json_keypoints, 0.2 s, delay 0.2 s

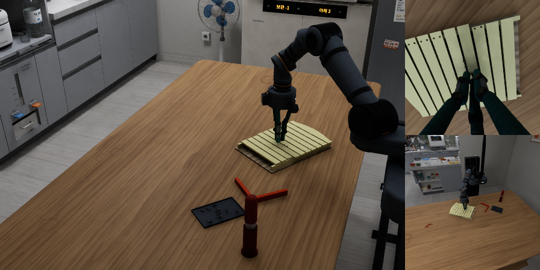R 537 -277 59, -1 1 -100, 5 100 1, 10. Base. Camera 192 1249 945, 34 -80 -49, -92 -39 -2
{"arm": {"points": [538.4, -278.8, 179.1, 536.3, -292.2, 59.0, 537.9, -262.6, 59.3]}, "base": [0.0, 0.0, 0.000]}

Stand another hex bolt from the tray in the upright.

{"arm": {"points": [535.5, -286.3, 173.5, 532.3, -298.9, 53.3, 533.9, -270.1, 53.7]}, "base": [0.0, 0.2, 0.000]}
